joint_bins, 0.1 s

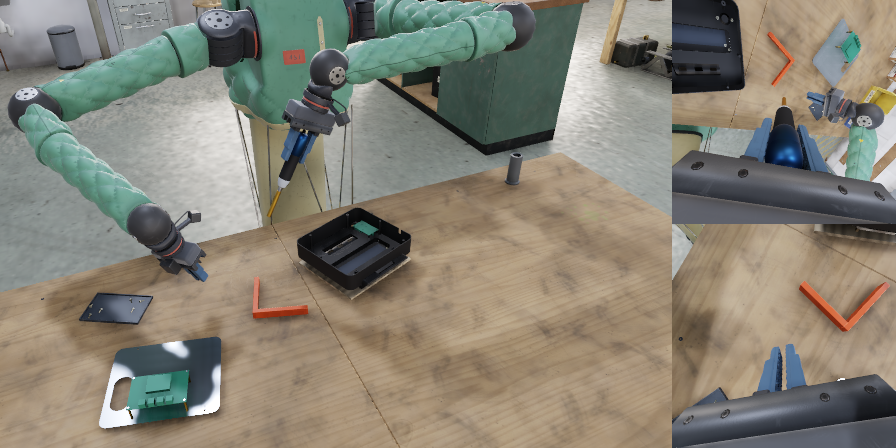R joints 64 75 -80 103 -75 75 -108, 654 -483 93, -14 38 -91, 77 62 14, 7. L joints 99 18 -93 108 -82 60 100, 639 -223 346, 0 -46 -89, 18 -87 45, 34. Torso joints 687. Camera 1693 -548 913, -76 31 -57, 39 92 -2

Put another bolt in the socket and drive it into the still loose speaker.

127 133 128 129 118 128 122 20 127 129 129 130 127 124 137 0 128
